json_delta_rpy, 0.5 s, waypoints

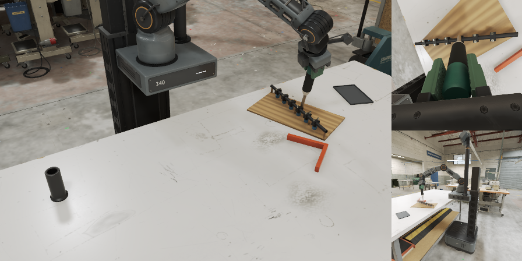R 528 326 225, -26 43 -87, 94 -11 -33, 30. Base. Camera 1267 -544 732, -71 42 -57, 51 86 -1

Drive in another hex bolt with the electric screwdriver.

{"arm": {"position": {"x": -25.9, "y": 19.3, "z": 23.4}, "rotation": {"roll": -9.0, "pitch": -7.6, "yaw": 0.1}, "grip": 0.00}}
